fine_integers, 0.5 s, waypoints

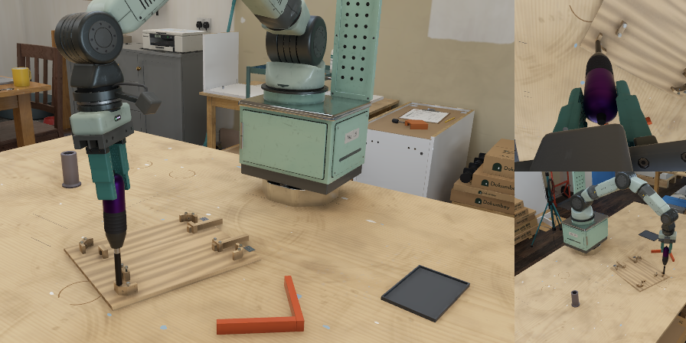R 600 8 197, -3 9 -100, -93 -38 -1, 34. Camera 1094 614 485, -78 -53 -33, -57 82 2
60039,814,19693,-25538,17174,1193,3438

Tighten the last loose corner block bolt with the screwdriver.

56953,-411,19361,-24343,16186,-349,0
